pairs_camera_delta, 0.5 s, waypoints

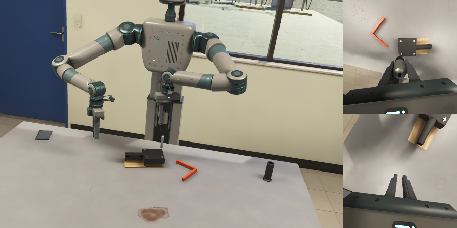R -395 113 1882, -9 92 39, 43 39 -81, 19. L -38 44 1924, -11 92 39, -96 1 -29, 37. Camera 1020, 10 -92 -39

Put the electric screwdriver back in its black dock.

R: position x=+1 y=-1 z=+0 grip=-1 | L: position x=+203 y=+7 z=-39 rotation rx=-0.1 ry=+0.1 rz=-0.2 grip=-27
